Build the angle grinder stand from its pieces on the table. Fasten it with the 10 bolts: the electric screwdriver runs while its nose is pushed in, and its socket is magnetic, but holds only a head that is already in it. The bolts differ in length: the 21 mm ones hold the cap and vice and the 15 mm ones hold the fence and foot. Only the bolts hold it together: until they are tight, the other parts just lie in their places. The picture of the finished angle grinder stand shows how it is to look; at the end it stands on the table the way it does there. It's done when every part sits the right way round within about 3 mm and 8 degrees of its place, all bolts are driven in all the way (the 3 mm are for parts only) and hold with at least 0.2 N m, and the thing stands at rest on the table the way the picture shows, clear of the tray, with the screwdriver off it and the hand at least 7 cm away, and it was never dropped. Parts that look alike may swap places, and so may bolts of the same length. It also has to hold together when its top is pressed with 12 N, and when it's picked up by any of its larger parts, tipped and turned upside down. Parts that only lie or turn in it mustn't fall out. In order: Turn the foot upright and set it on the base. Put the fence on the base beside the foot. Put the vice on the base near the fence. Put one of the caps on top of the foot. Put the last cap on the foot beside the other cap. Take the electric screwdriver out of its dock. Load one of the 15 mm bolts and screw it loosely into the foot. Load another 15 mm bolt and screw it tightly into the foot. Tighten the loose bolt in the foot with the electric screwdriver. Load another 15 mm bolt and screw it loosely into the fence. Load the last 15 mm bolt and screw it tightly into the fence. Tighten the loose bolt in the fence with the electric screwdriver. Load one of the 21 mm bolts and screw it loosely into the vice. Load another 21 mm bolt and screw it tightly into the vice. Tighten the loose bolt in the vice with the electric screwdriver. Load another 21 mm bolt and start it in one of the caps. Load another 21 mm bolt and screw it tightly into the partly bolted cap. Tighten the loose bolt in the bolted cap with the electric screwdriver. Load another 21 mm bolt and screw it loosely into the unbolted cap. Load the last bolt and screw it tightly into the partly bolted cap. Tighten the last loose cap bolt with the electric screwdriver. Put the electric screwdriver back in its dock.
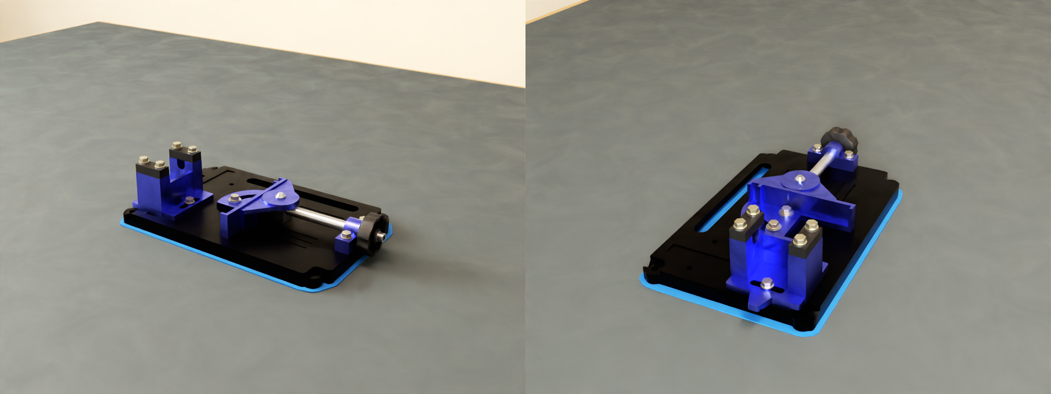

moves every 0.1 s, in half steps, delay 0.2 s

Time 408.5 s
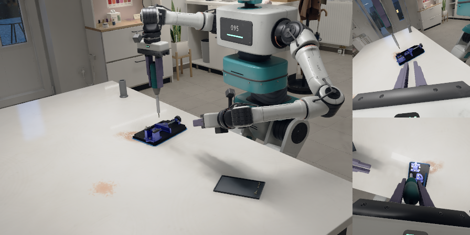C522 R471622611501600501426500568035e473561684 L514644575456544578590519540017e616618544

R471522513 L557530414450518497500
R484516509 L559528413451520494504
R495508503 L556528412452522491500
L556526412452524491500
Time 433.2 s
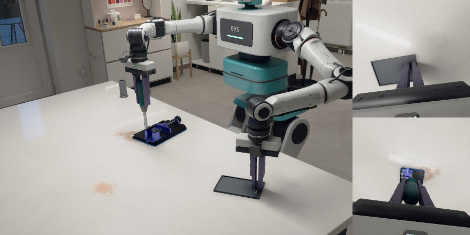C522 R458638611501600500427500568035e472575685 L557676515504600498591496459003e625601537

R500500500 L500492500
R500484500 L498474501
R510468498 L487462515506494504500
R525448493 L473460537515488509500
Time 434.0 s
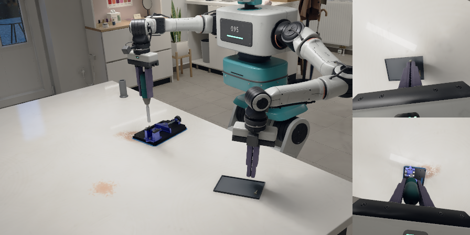C522 R464628610501600500427501568035e472570684 L551667523497600508594505467003e625600536

R577442480e521456475 L437470593544474515500
R574442479e527448477 L435468594545474512500
R564448481 L437466593547474511500
R555454486 L438466590549476510500
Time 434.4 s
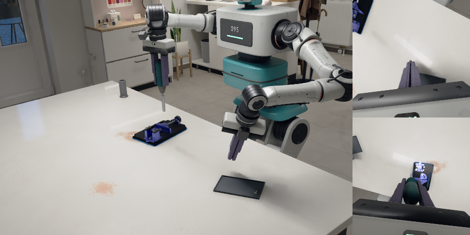C522 R480616605501600500427500568035e476562678 L537661543481591537597523492003e623604537

R543464489e522462485 L436466591550478508500
R531476490 L438466590549480506500
R519484493 L438466590549482506500
L438466590550482503500
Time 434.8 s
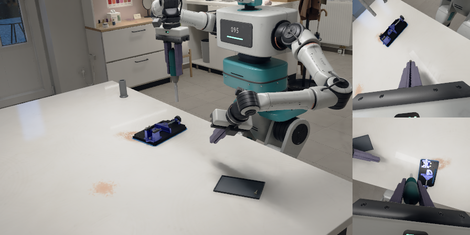C522 R493606601501600501427500568035e481554674 L523653564466571562594527520003e619611539

L439464588552486503500
L442462584552488503500
L448468574547490501500
L458472561539494499500
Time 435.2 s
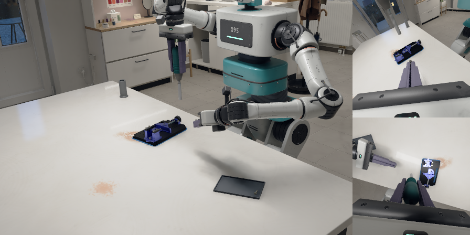C522 R495604600501600500427501568035e483552673 L510645583456543579590518540003e614621544

R501498502 L469478547530496499500
L477484537522496499500
L486490522513498500500
L495496509
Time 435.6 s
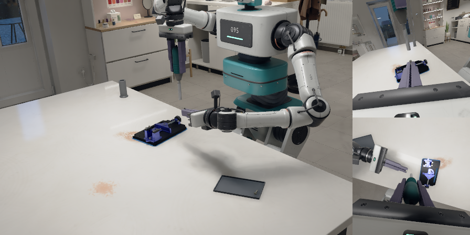C522 R495604601501600500427501568035e483552673 L500638597452518586588503548003e607630550

hold
hold
hold
hold
hold
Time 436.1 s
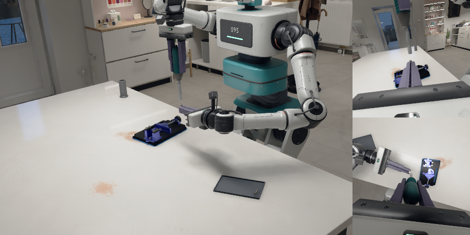C522 R495604601501600500427501568035e483552673 L498637599451513586587501549003e606632552

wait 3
R501500497
R504506489
R506512484
R503516488
R502514495
R502510499
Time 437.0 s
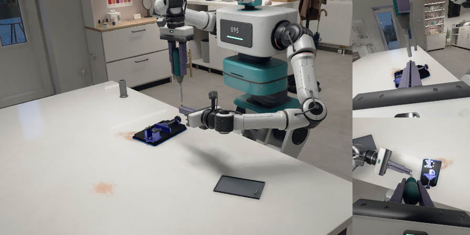C522 R496607598501600501427501568035e484553671 L498637599451513586587501549003e606632552

R500506500
R500506500
R500504500
hold
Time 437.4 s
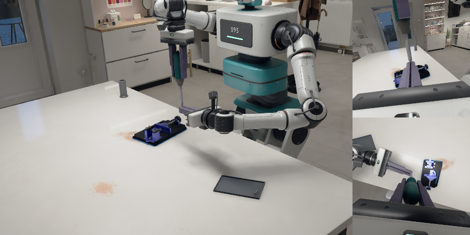C522 R496609598501600500427501568035e483554671 L498637599451513586587501549003e606632552

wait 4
R500504500
R501510502
R501514502
R500514500
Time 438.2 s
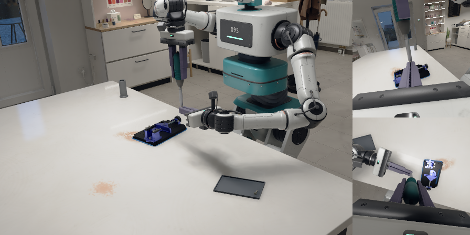C522 R496610598501600500427501568035e483554671 L498637599451513586587501549003e606632552

R500512500
L500494500
R500500500
R500494500
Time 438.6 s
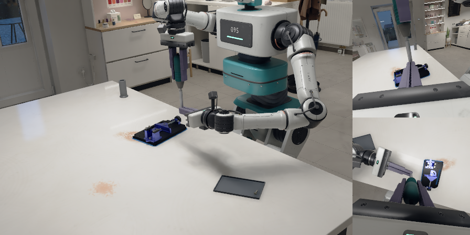C522 R496611598501600500427501568035e483555671 L498637599452514586587500549003e606632552

R500496500
hold
hold
hold
